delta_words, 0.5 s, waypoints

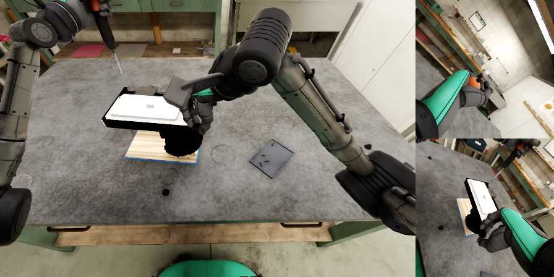R -21 278 271, -2 100 0, -63 -1 78, 18, tips 16 31 124, 24 64 125, 6 64 125, -10 41 63, -22 39 57. L -216 91 548, 86 -7 51, 52 8 -85, 0, tips 36 -64 103, 20 -36 70, 6 -35 69, -9 -32 64, -22 -32 59. Base. Camera 531, 0 77 64, 100 0 0

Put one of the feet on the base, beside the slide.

R left 6 up 1 away 110 cw 1 tipleft 1 close 3t499502499i500499499m500498499r500500500l500500500 L right 0 tipaway 0t499499499i501491484m500492488r499487491l500492490 B500500500
